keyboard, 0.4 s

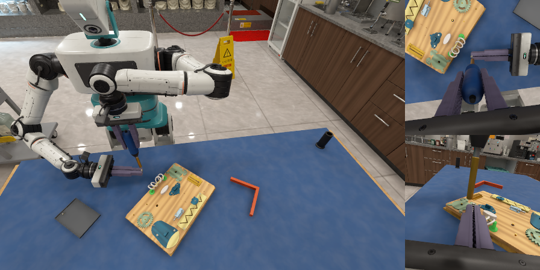R -251 681 409, 98 16 7, 7 0 -100, 2. L -243 506 416, 0 100 0, -99 0 -16, 32. Base. Camera 768, 2 73 68, 100 -2 0

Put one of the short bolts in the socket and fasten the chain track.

R> x2 L> d2 f3 s6 x9
